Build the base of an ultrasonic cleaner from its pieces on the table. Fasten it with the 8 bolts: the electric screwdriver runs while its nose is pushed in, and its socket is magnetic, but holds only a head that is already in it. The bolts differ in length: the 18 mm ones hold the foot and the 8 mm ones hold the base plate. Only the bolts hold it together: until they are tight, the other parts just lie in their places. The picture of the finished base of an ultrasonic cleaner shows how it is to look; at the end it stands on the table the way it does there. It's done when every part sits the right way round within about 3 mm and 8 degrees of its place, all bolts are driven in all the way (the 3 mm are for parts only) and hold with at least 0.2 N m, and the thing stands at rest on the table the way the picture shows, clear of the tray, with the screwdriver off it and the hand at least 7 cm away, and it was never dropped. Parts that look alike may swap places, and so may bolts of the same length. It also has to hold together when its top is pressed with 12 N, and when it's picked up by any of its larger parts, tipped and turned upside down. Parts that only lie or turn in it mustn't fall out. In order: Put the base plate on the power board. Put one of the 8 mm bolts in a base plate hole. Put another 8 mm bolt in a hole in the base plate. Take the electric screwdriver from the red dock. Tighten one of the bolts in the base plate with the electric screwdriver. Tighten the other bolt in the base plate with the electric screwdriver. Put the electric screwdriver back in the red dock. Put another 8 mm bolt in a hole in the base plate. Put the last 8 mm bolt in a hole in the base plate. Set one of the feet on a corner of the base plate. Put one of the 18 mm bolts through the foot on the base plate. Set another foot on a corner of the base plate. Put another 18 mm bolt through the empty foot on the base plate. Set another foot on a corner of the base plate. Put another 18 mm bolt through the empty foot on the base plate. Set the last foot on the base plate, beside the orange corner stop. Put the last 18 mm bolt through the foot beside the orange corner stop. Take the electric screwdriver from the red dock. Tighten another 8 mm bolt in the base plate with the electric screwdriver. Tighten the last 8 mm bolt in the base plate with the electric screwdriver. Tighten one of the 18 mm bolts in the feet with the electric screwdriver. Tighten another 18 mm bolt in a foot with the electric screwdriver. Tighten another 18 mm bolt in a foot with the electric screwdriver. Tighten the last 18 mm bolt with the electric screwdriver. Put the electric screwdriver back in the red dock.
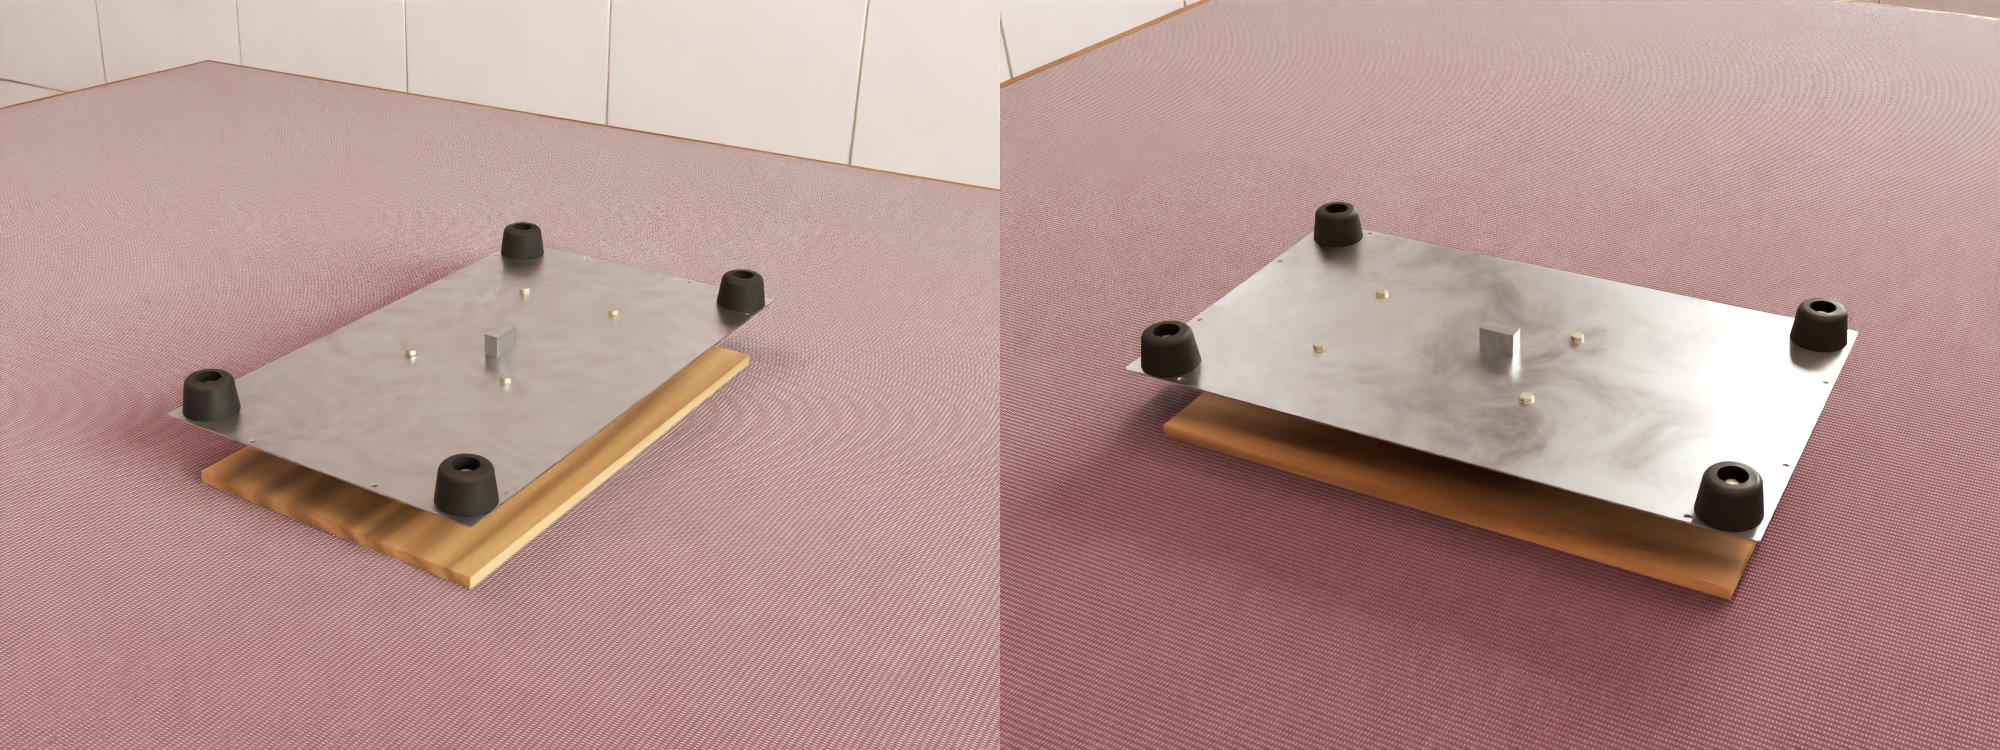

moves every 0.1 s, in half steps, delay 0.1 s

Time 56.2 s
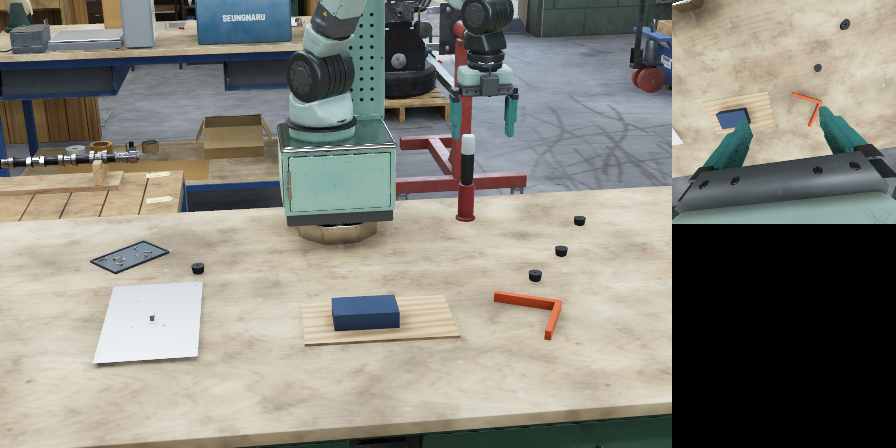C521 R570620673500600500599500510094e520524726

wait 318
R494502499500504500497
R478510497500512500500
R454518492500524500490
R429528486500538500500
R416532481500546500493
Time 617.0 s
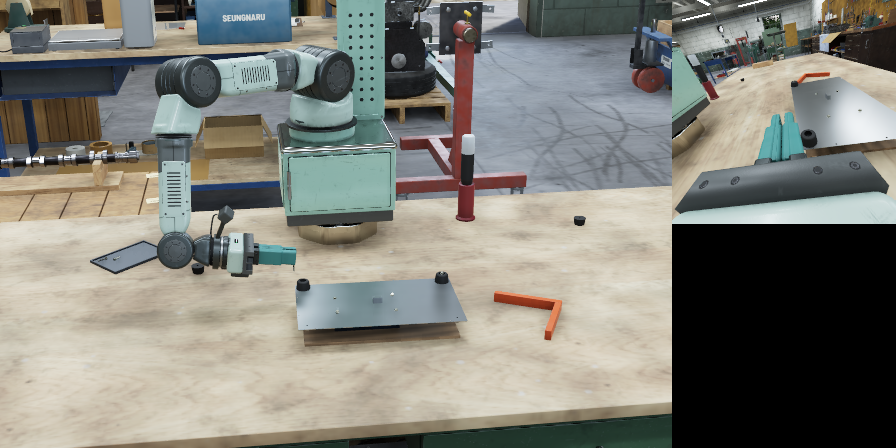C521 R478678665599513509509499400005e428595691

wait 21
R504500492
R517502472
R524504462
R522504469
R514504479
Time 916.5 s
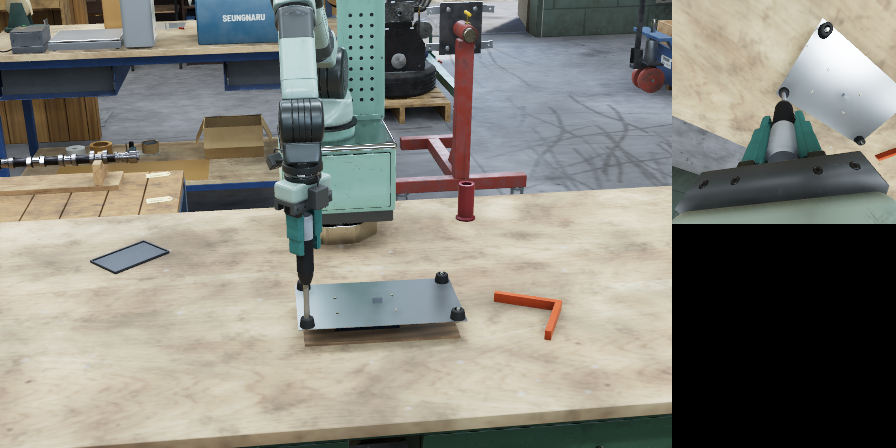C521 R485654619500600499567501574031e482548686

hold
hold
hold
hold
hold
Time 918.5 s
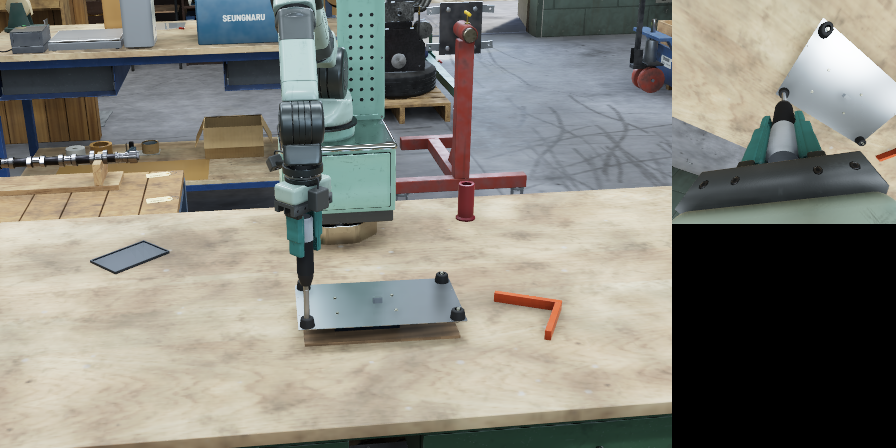C521 R485655619500600499567501574031e482549685

hold
R504510502
hold
hold
R501510502
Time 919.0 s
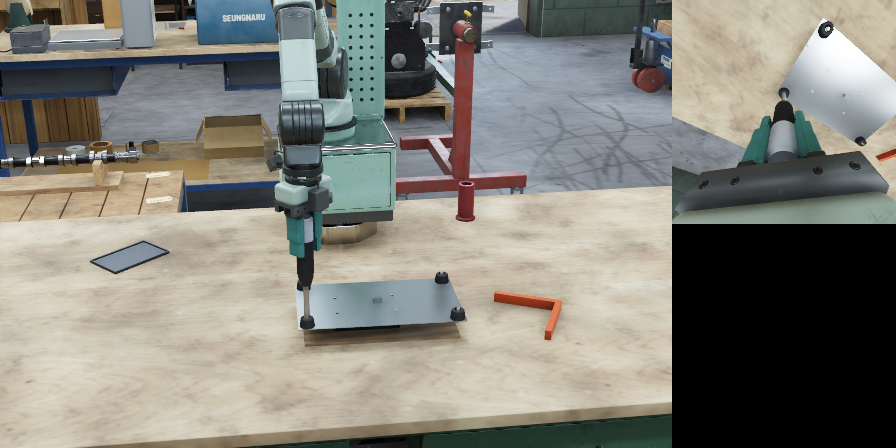C521 R486655619499600499567501574031e482549686

hold
R501512502
hold
hold
hold
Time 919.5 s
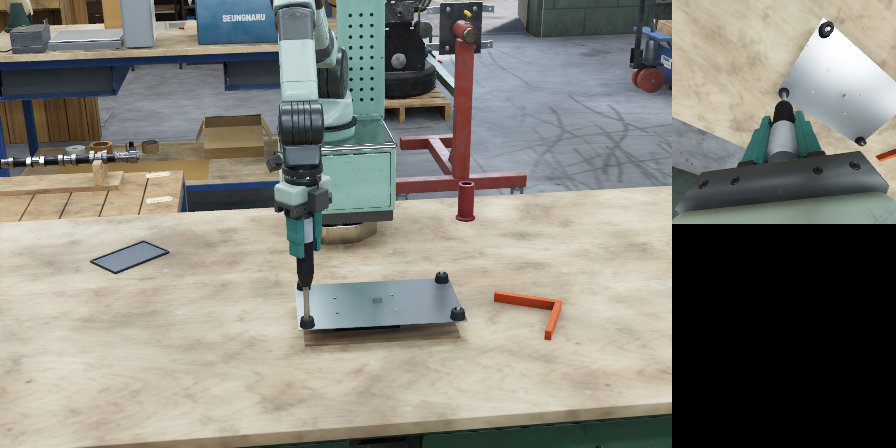C521 R485655619500600499567501574031e482549685

hold
hold
hold
hold
hold
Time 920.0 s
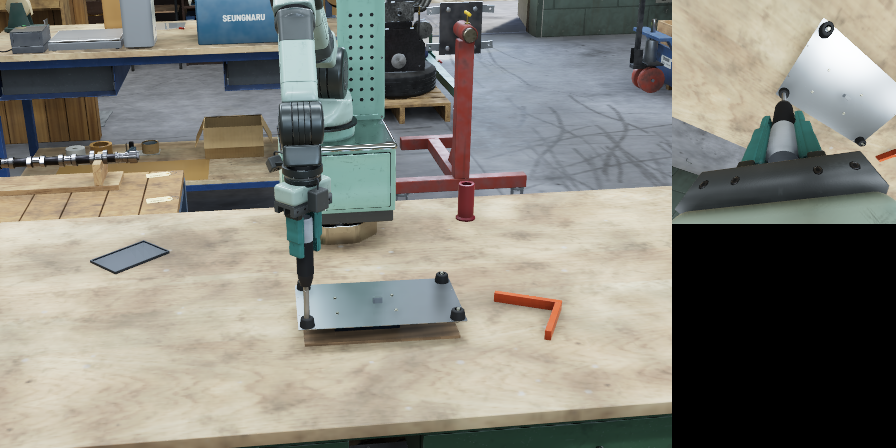C521 R485655619500600499567501574031e482549685

hold
hold
hold
hold
hold
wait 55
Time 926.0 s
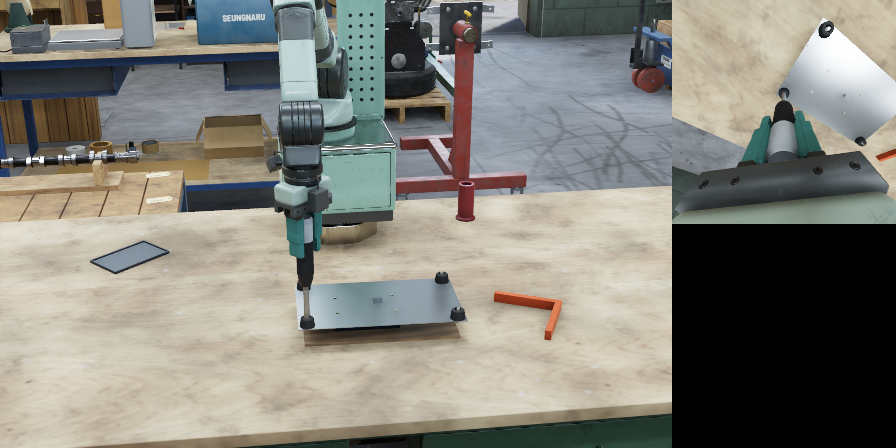C521 R485655619500600499567501574031e482549685

hold
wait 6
R501506502
R504488502
R503468508
R501460532
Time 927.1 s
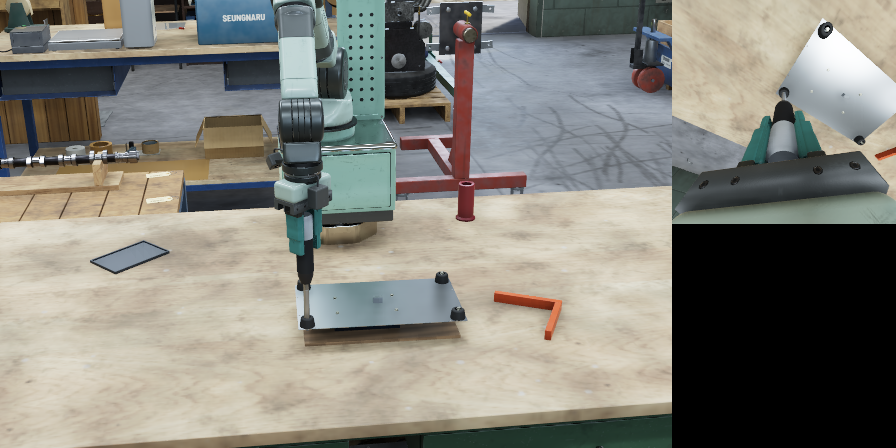C521 R486652619500600499567501574031e482547687

R496462558
R492472579
R492484589
R496498591
R497506590
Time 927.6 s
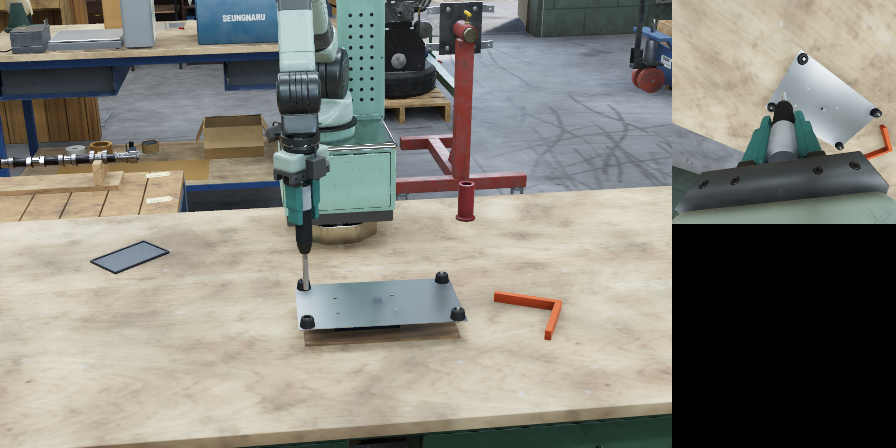C521 R485646640501600499567501574031e482533702

R499506578
R500502560
R499500541503500500500
R498500527
R498500514
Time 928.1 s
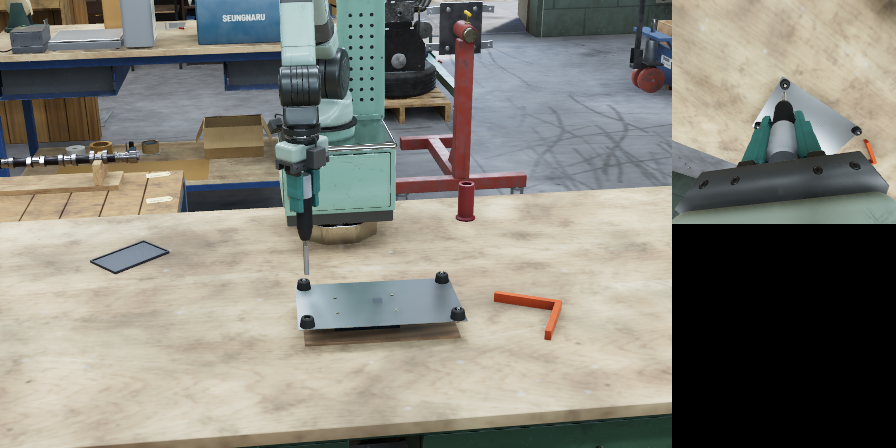C521 R484648655500600500567500574031e482528709

hold
hold
hold
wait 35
R495506506
R491514512
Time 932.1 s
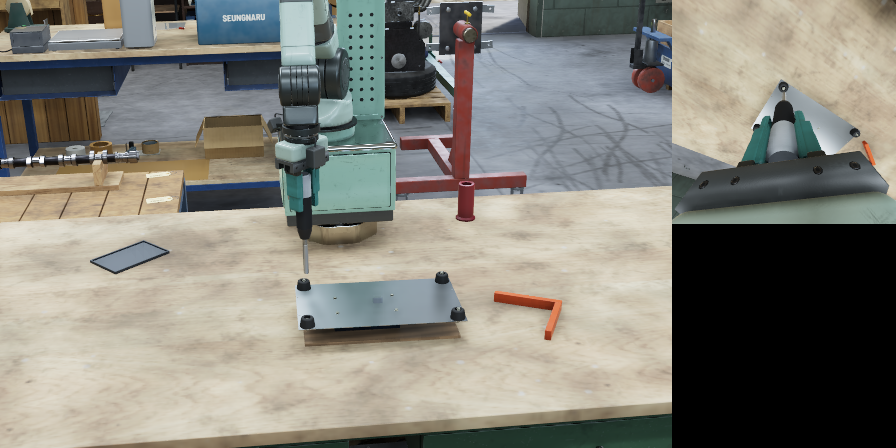C521 R484648656500600500567500574031e482528710

R493514508
R498510504
R500504500
hold
hold
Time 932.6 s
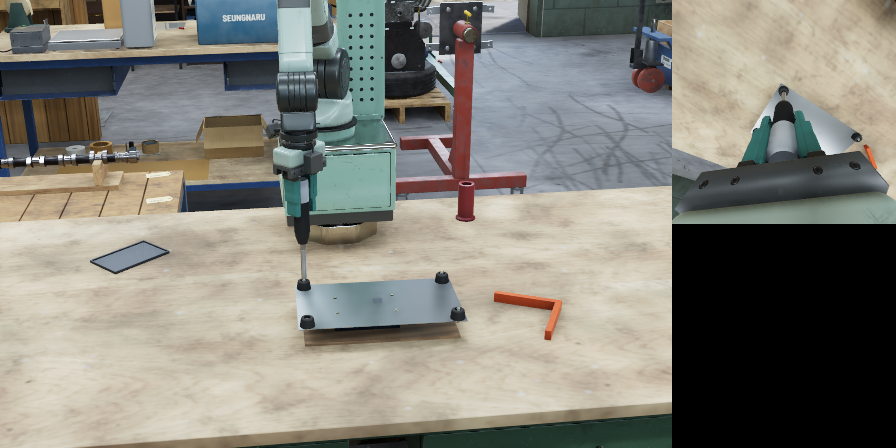C521 R483651657500600500567500574031e481529708

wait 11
R500500500
hold
R500500500
R500500500
R500500500
R500500500
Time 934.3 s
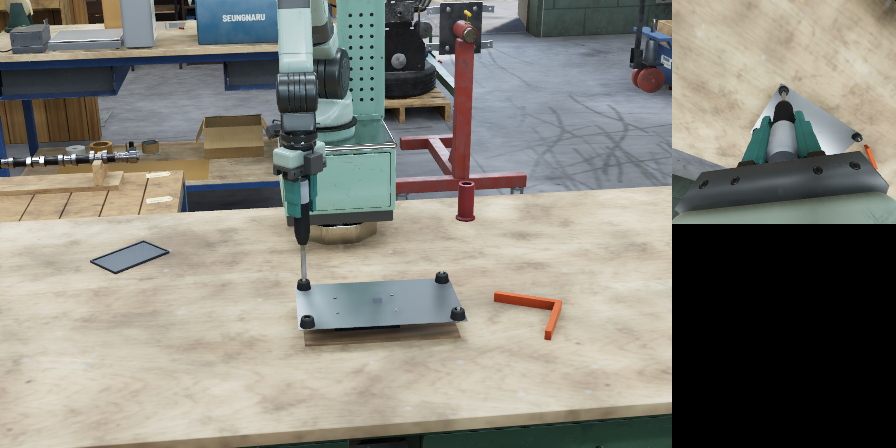C521 R483651657500600500567500574031e481529708

R500500500
R500500500
R500500500
R500500500
R500500500
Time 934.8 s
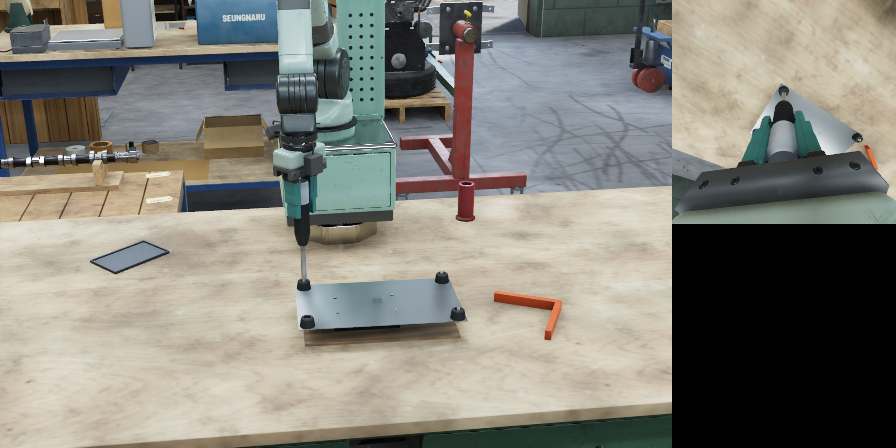C521 R483652657500600500567500574031e481529708

R500500500
R500502500
hold
R500500500
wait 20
R498498501
hold
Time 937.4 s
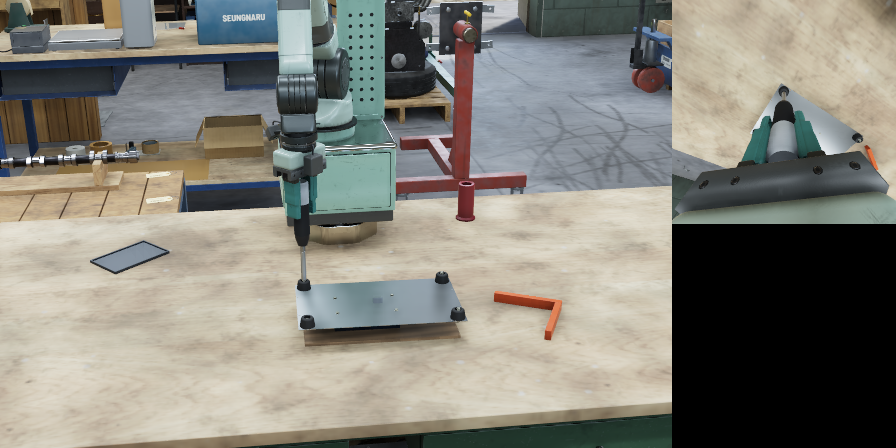C521 R483652657500600500567500574031e481529708

R499500498
hold
hold
R500498500
hold
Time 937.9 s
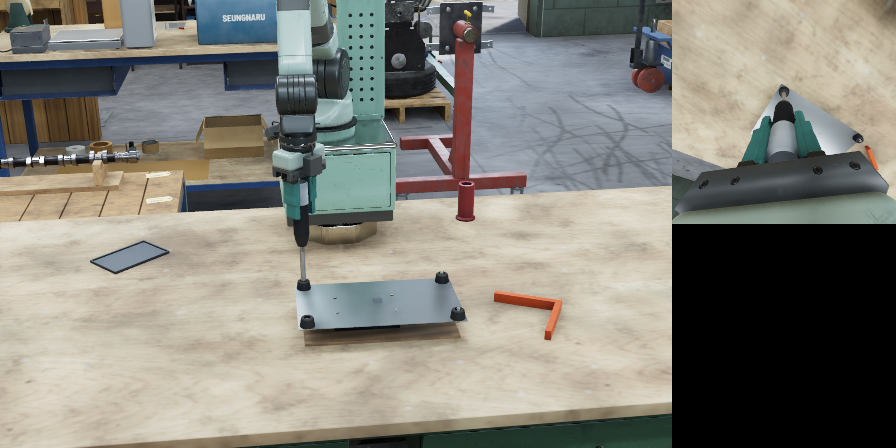C521 R483652657500600500567500574031e481529707

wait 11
R500500500
R500506500
R500512500
R500512500
hold
R498510501
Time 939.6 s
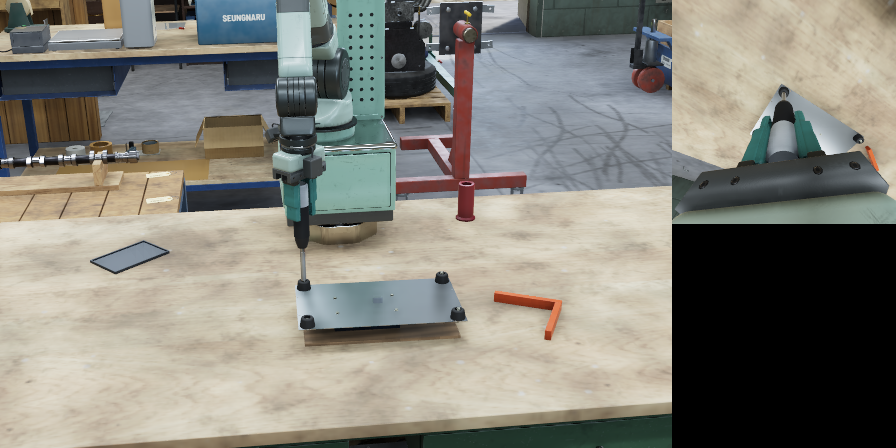C521 R483653657501600500567500574031e481530707

hold
hold
hold
hold
hold
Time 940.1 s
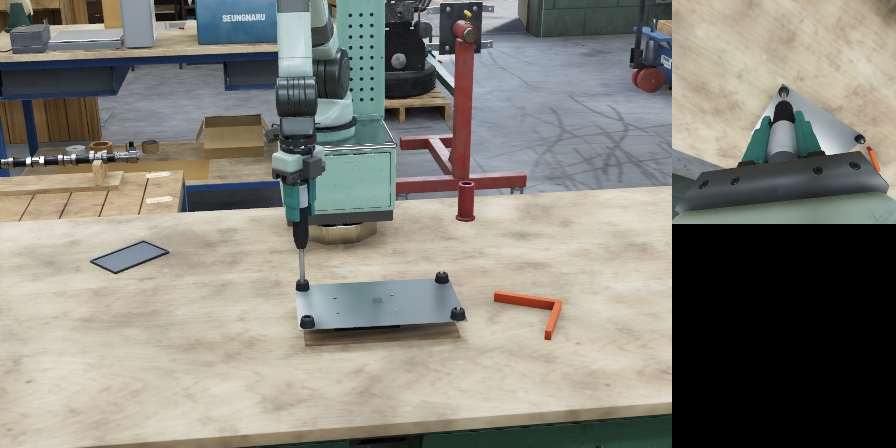C521 R482653657500600500567500574031e481530707

hold
hold
R501510502
hold
hold
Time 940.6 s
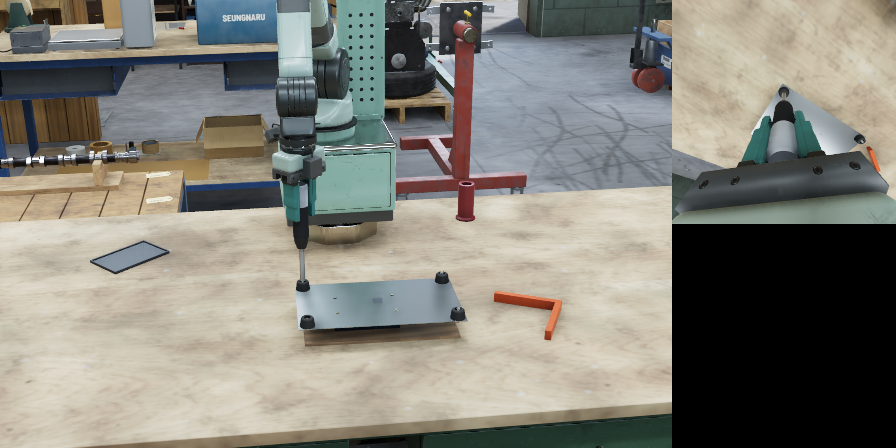C521 R482653657499600500567501574031e482530707

hold
hold
hold
R500508503
hold
